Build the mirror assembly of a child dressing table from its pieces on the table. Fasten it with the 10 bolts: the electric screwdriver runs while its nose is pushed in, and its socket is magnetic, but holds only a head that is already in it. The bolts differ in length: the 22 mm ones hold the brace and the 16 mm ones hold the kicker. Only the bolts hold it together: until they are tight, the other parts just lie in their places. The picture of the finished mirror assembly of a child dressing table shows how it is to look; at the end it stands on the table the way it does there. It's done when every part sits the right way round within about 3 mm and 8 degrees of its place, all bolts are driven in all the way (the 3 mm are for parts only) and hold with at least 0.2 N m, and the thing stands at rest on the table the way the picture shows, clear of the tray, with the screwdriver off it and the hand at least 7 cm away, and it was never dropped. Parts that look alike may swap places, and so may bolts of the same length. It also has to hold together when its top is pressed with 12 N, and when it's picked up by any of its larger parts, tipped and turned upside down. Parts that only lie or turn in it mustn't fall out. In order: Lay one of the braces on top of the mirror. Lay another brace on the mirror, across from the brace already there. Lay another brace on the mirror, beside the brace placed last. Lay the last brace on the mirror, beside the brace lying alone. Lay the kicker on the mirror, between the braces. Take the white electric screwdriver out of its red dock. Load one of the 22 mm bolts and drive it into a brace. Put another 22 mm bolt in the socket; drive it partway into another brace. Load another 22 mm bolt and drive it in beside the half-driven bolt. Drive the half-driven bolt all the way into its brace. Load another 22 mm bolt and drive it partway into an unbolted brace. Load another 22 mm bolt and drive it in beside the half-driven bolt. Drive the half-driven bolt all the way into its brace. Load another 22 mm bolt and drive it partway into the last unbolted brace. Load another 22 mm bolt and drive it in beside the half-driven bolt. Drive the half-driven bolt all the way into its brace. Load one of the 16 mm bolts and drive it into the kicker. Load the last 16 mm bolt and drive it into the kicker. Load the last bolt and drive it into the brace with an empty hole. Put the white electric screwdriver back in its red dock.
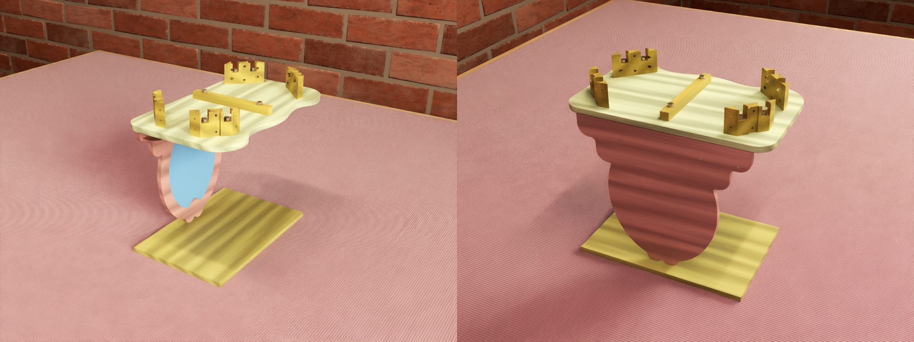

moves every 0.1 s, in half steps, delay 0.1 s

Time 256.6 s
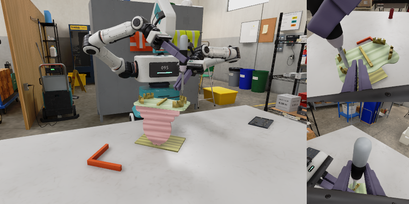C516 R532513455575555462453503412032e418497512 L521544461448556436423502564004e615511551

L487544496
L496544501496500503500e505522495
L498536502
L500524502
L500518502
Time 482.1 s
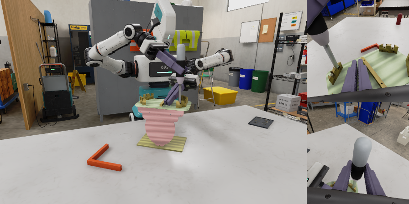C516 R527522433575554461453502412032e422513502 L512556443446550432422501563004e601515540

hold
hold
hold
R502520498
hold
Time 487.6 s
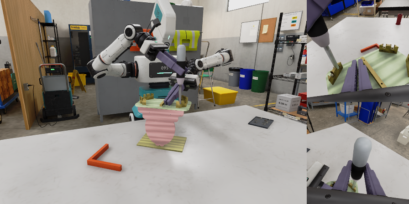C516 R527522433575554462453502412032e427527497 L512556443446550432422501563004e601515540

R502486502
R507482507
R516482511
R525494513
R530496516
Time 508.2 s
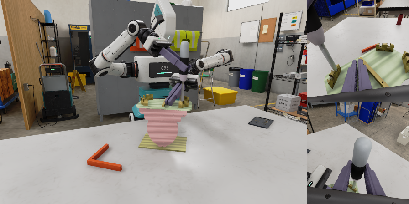C516 R530519434574555462453502412032e430524497 L512556441446550432422501563004e601516540

R499490496 L500512500
R500490498
hold
R500496500
hold
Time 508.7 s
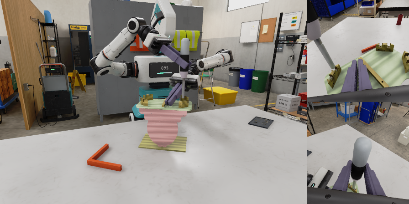C516 R531517434575555462453502412032e432522497 L512556441446550432422501563004e601516540

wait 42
R504498501
R509498504
R516500507
R520500510
R516502507
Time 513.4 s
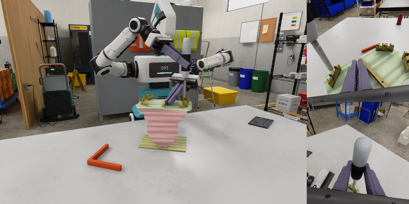C516 R533517435575555462453502412032e433522496 L512556441446550432422501563004e601516540

R507506503
R502510500
R500508498
R498506498
R498504500
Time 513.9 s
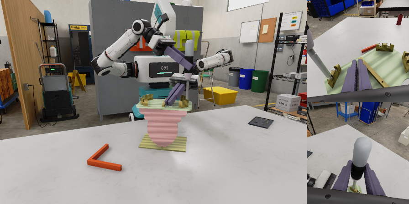C516 R535518436575555462453502412032e433523496 L512556441446550432422501563004e601516540

R500502500
hold
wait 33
R500500500
R500506500
R500512498
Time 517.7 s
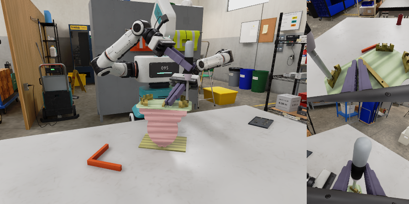C516 R535519436575555462453502412032e433523496 L512556441446550432422501563004e601516540

R500512498
R500512498
R500516498
R500518498
R502518498
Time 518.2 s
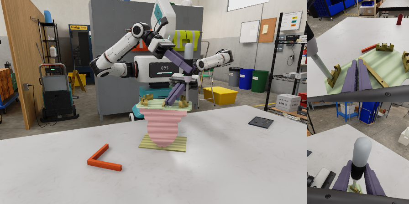C516 R535521436575554462453502412032e432525496 L512556441446550432422501563004e601516540

hold
R502514498
R502516498
hold
R502518498
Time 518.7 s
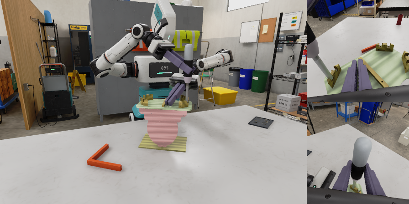C516 R535522436575554462453502412032e431525496 L512556441446550432422501563004e601516540

hold
R501518496
hold
R501518496
hold
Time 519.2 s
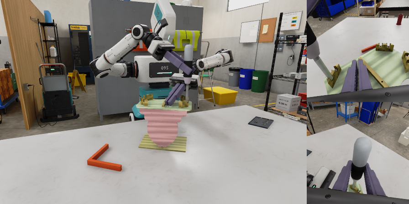C516 R535522436575554462453502412032e431526496 L512556442446550432422501563004e601516540

R502518498
hold
R501520496
hold
hold
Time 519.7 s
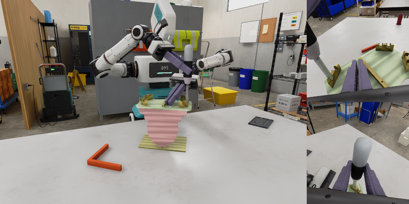C516 R535523436575554462453502412032e431526496 L512556442446550432422501563004e601516540

hold
hold
hold
hold
hold
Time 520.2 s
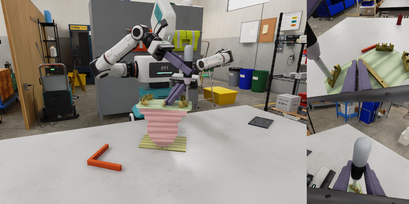C516 R535523436575554462453502412032e431526496 L512556442446550432422501563004e601516540

R502520498
hold
hold
hold
hold
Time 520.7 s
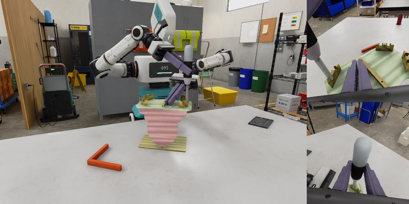C516 R535523436575554461453502412032e431526496 L512556442446550432422501563004e601516540

hold
R501520496
hold
hold
R501520496
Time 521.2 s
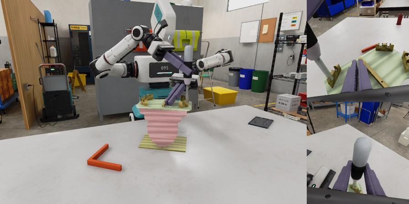C516 R535523436575554462454502411032e431526496 L512556442446550432422501563004e601516540

hold
hold
hold
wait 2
Re513530493
hold
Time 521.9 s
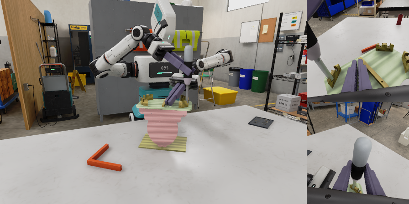C516 R535523436575554462453502412032e431526496 L512556442446550432422501563004e601516540

hold
hold
hold
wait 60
R503518495
R501514496
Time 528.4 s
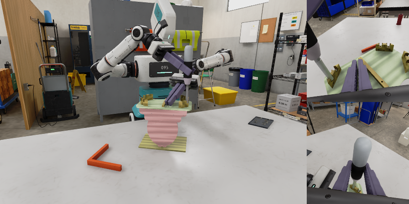C516 R535523436575554462453502412032e432529495 L512556442446550432422501563004e601515540

R502506498
R502500498
R501494496
R501484496
R502464498 L500510502
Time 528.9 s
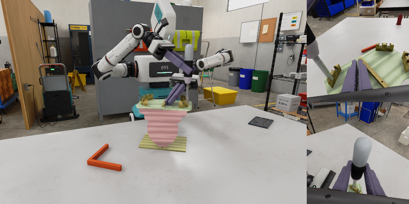C516 R535522436575555462453502412032e434528495 L512556441446550432422501563004e601515540

R500438502 L500502502
R500436502 L500490502502500498507
R500440500 L500464502
R500450500 L507444505
R500470500 L521448512501506496500
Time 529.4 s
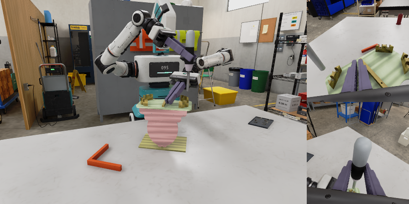C516 R535509435575555463454502411032e439519496 L512552442447551432422502563004e601514540

R500488500 L539462521502514489500
L561482531501520485500
L575496540500524482500
R500498500 L584504544500528480500
L589506547502530477500
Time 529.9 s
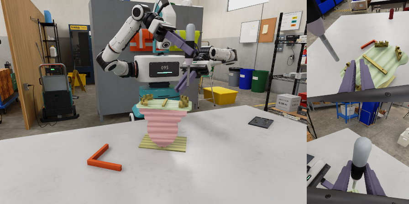C516 R535505435575555462453502412032e441517496 L526544449444557440432509573011e611515546

L593506547502530477500
L595504544502530479500
L595506544502530479500
L593506547502528477500e524496528
L591506547502528477500
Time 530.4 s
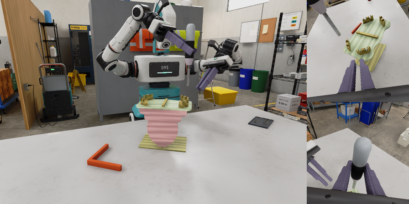C516 R535505435575555462453502412032e441517496 L551545461442569457458520588011e622520554

L591504547502528477500
L595504544502528477500
L595504544502528477500
L593512545503530475500
L592522543503528475500
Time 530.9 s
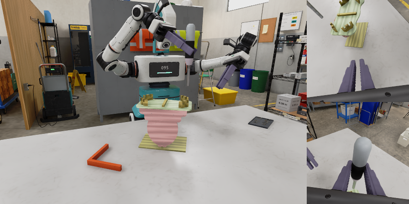C516 R535505435575555462453502412032e441517496 L576546474448580472487525596011e627518561

L590538541502528477500e511498516
L587550540502528477500
L583554538502528477500
L581558537502528477500
L583558537501528475500
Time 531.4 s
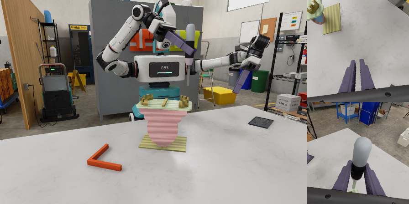C516 R535505435575555462453502412032e441517496 L601556485460591486519524595011e630519565

L583556537501528475500
L581554537502528477500
L583554538502528477500
L583554537502528477500
L582556535502528477500
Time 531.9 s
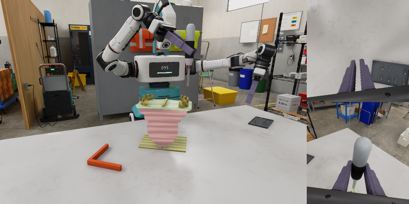C516 R535505435575555462453502412032e441517496 L623571496478597495549515586011e634524571

L582556535502528477500e514510530
L579554537500528480500
L568554533500524482500
L552556526501518485500
L531552512500512490500
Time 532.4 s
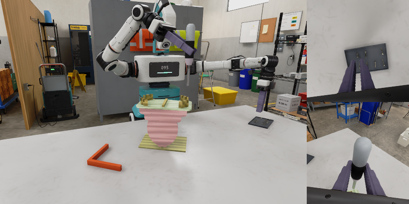C516 R535505435575555462453502412032e441517496 L645587505496600499571503570011e638528579

L513544505
L504526501
L502510500500500500500
L500502498
hold
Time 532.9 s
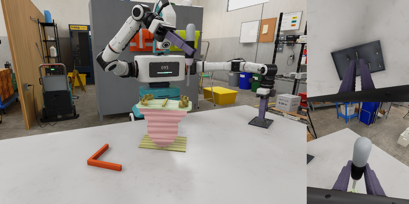C516 R535505435575555462453502412032e441517496 L649596507501600500575500566011e639531581

hold
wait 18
L499504504500496500500
L495508507500492500500
L494514509500488500500
L492518512500486500500
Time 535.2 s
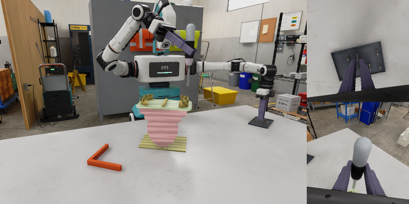C516 R535505435575555462453502412032e441517496 L649597508501600500573500569011e640531582

L494518509500490500500
L497514505500496500500
L500510500
L502506500
L502504500
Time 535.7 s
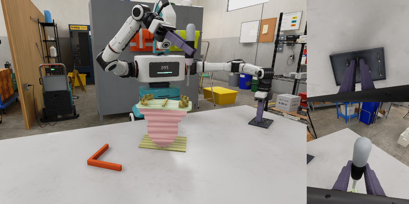C516 R535505435575555462453502412032e441517496 L647601509501600500567500574011e640533583

hold
hold
L500502500500500500489
hold
hold
hold
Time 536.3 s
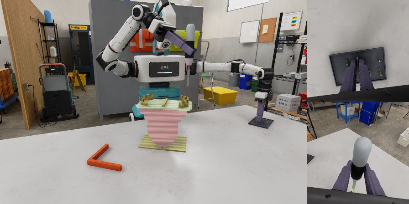C516 R535505435575555462453502412032e441517496 L648602509501600500568500574002e640533583

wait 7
L500500500
L500498502
L498490500
L498476500500498500500
L489466498501496504500
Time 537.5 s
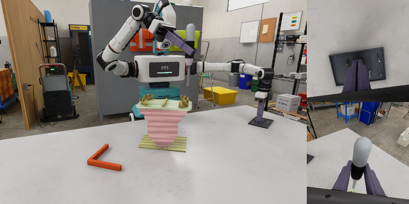C516 R535505435575555462453502412032e441517496 L647601509501600500568500574002e640533583

L472460493500492512500
L451458487500486522500
L427460480502478532500
R500498502 L409464475502472540500e492494479
R501498506 L403462473503470544500
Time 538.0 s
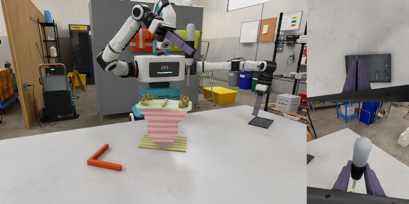C516 R535505435575555462453502412032e441517496 L637590507485599500558509581002e639531580

R507494515 L402458471501470545500
R515486532 L400458471501470545500
R522486547 L403458473501470547500
R526488558 L405456472501470547500
R528494560 L404456470501470547500
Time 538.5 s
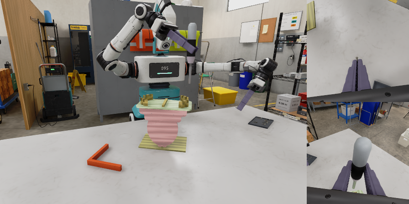C516 R538503442575555462453502412032e441516496 L610580499447585491525525593002e638532578

R526496560 L406454468501468547500e507512517
R526496558500498498500 L410454467501468545500
R526498560 L412454469501468545500
R530500559 L410454469501470547500
R530498559 L410452469501470547500
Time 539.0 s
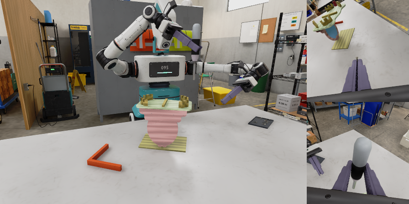C516 R546502458575554462453502412032e440515497 L584567490422556472485526595002e640537582

R525498554 L410452469501468545500
R519498545 L414454468501468545500
R515498536 L418454469500470543500
R510498520 L426458468502474538500e496516491
R504498509 L439464469500478531500
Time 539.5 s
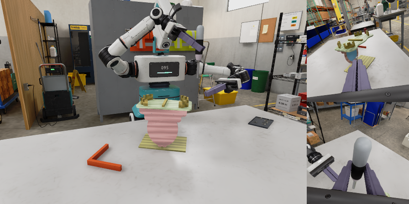C516 R552502472575554462454502411032e444512497 L560555481417522450451510586002e640543585

L457472478500486518500
L475480487500494508500
L489490494498498502500
L495498497
hold
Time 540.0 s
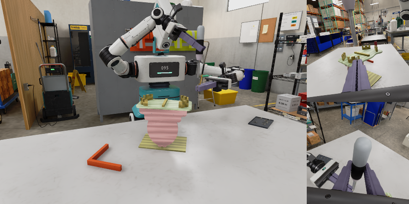C516 R553502473575555462454502411032e444512497 L550548476420509440440501580002e639544581

hold
hold
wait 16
R500502500
R500516500
R500528498
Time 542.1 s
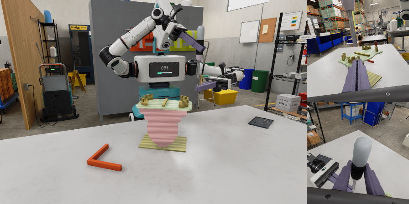C516 R553503473575554462454502411032e444512497 L549548476420509440440502580002e639545581

R500532498
R500528500
R500518502
R498510502 L500498500
R498506500
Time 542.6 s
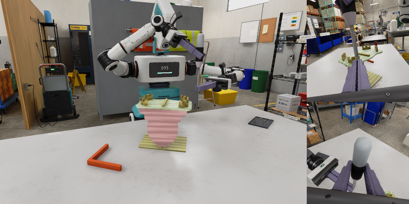C516 R553511473575554462454502411032e442516496 L549548476420509440440502580002e639545581

R500504500
hold
R502502500
R500502500
R498502502
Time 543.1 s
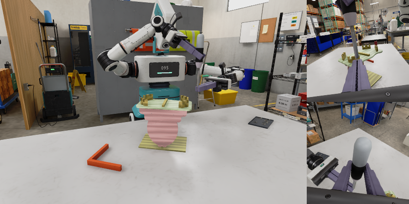C516 R553511472575554462454502411032e442517496 L550548475420510440440501580002e639544581

hold
R498502500
R498504498
R500504498
hold
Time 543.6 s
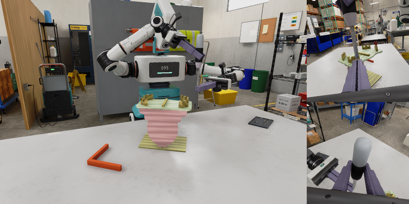C516 R552511472575554462454503411032e441517496 L549548476420510440440502580002e639544580

R500504502
R500510502
R500514500
R500518500
R500520500
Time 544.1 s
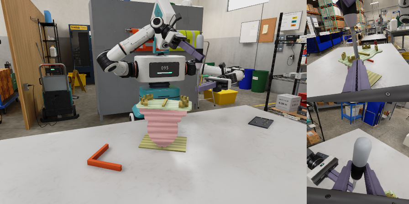C516 R553512473575554462454502411032e441518496 L549548475420510440440501580001e639544580

R500518500
hold
hold
R502508502
R502500502
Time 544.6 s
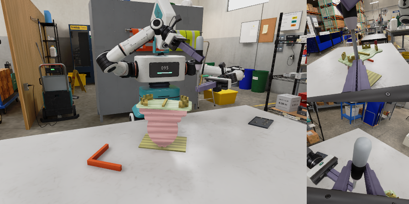C516 R552513472575554462454502411032e440519496 L550548476420510440440502580001e639544581

R502494502
R500498502
hold
hold
hold
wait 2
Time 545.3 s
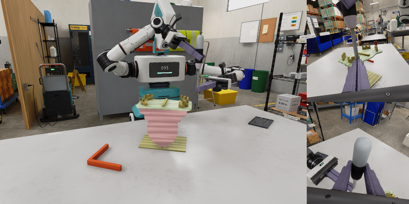C516 R553512472575554462454502411032e441518496 L549548476420510440440502580001e639544581

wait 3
R500500502
R500494500
R502482502
R500470502
R500462500
R500464500
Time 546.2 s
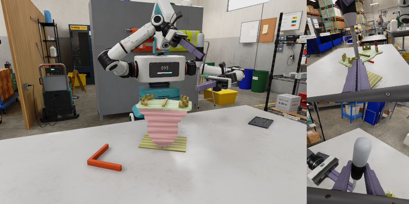C516 R553509472575555462454502411032e443516496 L550547475420509440440502580001e639544580

R500472500
R500482500
R500492500
R500496500
hold
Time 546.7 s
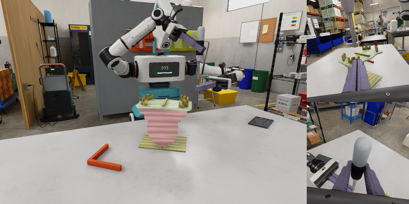C516 R553503472575555462454502411032e444512497 L549548475420509440440502580001e639545581

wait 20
R498500500
R498512500
R496526501
R496532501
R498528502
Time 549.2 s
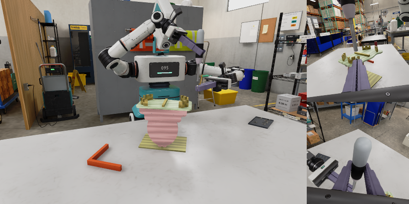C516 R552507472575554462454502411032e443514496 L549548476420509440440502580001e639545581

R500520502
R498512500
R498506498
R500504500
R500504500
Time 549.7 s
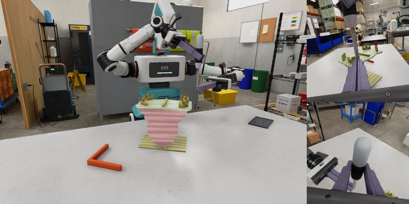C516 R552512472575554462454502411032e441518496 L549548476420509440440502580001e639545581

hold
R500502502
R501502504
hold
R498502502
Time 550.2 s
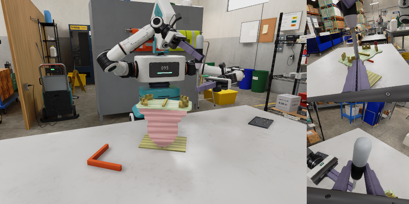C516 R552512473575554462454502411032e441518496 L549548476420510440440502580001e639544581

R498502498
hold
R500500498
hold
R500506502
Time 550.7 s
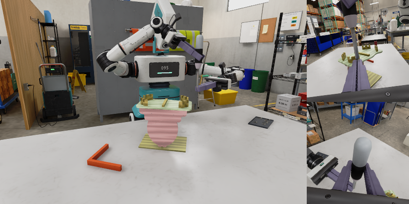C516 R552512472575554462454503411032e441518496 L549548475420510440440502580001e639544580

R500512502
R500514502
R500514500
R500514500
hold
